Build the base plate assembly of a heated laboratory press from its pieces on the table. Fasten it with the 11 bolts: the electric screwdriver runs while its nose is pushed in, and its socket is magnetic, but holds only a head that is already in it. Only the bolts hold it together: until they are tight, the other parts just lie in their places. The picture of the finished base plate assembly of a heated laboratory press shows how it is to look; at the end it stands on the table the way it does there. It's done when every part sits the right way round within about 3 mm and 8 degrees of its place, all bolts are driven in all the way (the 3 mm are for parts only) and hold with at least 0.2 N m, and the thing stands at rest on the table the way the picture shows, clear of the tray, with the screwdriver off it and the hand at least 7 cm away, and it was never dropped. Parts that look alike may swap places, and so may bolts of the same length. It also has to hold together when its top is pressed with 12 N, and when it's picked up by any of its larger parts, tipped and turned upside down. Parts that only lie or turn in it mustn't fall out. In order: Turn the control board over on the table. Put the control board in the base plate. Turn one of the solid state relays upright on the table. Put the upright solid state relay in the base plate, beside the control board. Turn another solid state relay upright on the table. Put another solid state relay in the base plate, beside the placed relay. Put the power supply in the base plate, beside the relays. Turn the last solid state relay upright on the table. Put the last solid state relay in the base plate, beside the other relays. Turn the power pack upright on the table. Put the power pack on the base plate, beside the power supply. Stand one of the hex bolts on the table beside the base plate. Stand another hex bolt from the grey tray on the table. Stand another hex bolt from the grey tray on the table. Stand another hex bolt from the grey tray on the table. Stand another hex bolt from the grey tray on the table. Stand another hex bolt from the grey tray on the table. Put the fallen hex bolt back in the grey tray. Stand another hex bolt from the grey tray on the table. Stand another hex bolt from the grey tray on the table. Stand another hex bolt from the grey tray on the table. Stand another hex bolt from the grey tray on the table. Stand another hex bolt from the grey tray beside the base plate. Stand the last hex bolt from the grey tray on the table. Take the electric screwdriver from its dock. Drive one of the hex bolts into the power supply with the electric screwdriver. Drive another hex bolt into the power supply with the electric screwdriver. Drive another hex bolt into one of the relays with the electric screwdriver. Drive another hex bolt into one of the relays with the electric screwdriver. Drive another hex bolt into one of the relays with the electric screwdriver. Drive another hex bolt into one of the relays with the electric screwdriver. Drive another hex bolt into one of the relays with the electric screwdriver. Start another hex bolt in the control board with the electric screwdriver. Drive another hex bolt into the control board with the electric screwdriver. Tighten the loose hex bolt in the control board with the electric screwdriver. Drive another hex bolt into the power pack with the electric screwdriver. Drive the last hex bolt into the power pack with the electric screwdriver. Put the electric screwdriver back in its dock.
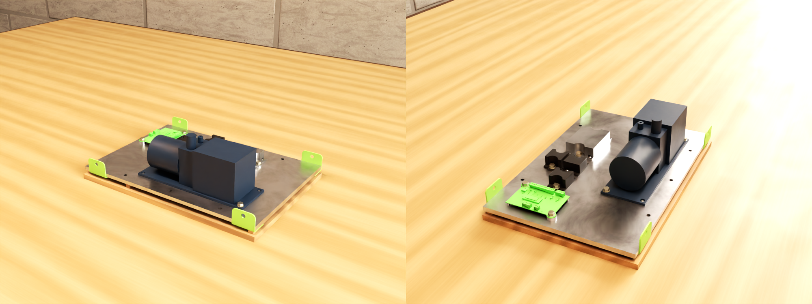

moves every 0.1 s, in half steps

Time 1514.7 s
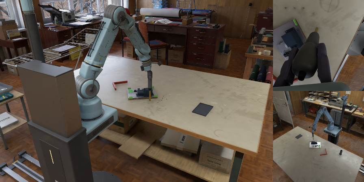C527 R521647591525597496488499401034e471540551

R488444519
R480438533
R471444551
R466456565
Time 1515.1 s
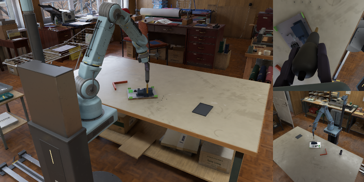C527 R516635599525597496488499401034e465536549

R461472574
R457482577
R458494579
R457506577
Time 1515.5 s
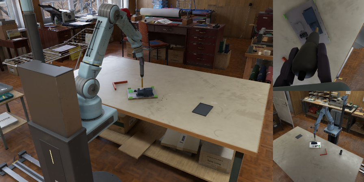C527 R507632616525597496488499401034e462538556

R459522574
R463532569502498499500
R469544556
R474548541
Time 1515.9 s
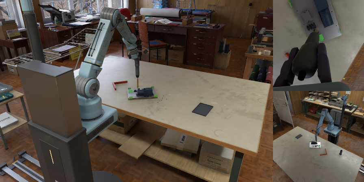C527 R500639629526597496489499401034e463544568

R483542525
R492530513
R498512505
R498502501
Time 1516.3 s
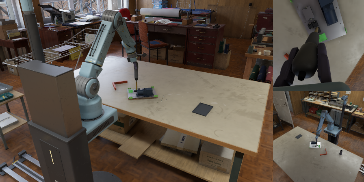C527 R498646633526597496489499401034e464548573

hold
hold
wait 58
R500502500
R500508500e500510500
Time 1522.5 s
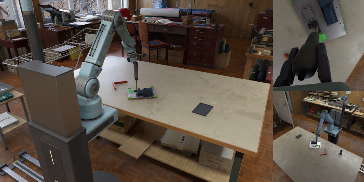C527 R498647633526597496489499401034e464548573

R500512500
hold
hold
hold
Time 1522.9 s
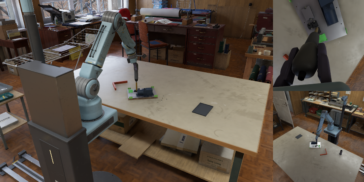C527 R498648633525597497489499401034e464549573

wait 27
R500500500
R500504500
R500506500
R500508500
hold
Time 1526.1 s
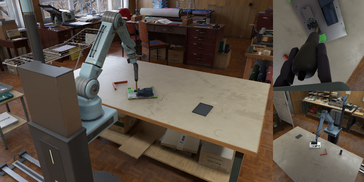C527 R497649633526597497489499401034e464550573

hold
R500506500
R500508500
hold
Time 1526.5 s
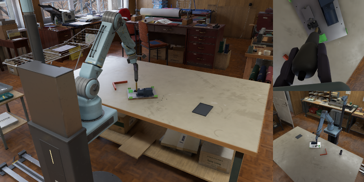C527 R497649633526597497489499401034e464550573

hold
hold
R502508499
hold
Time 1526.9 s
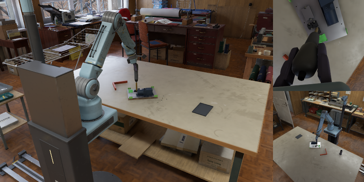C527 R498649633525597497489500401034e464550573

hold
hold
R500508500
hold
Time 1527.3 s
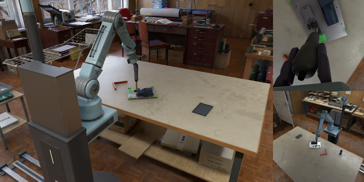C527 R498650633525597497489500401034e464550573

hold
hold
R500508500
hold
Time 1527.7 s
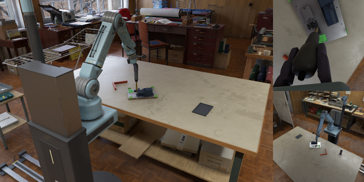C527 R497650633526597497489499401034e464550574

hold
hold
R502508499
hold
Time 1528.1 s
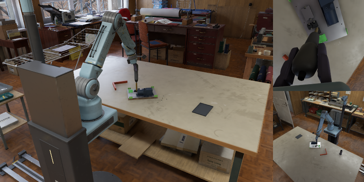C527 R498650633525597497489499401034e464550574

R500508500
R500508500
hold
hold
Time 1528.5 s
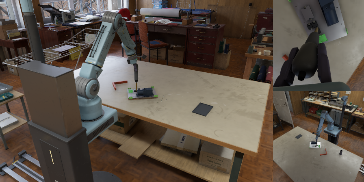C527 R498650633526597497489499401034e464550574

hold
R500508500
hold
hold
